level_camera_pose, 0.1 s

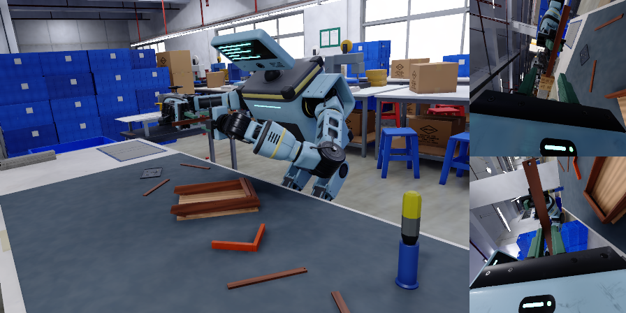R -182 218 1394, 61 12 -79, -9 99 8, 15. L -128 203 1265, -60 0 80, 0 100 0, 42. Base. Camera 513, -2 27 96, 100 8 0
R455555598561512421491599508015 L468551566440500580500600500042 B500500500

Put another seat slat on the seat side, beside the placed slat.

R458552591560503420498600502008
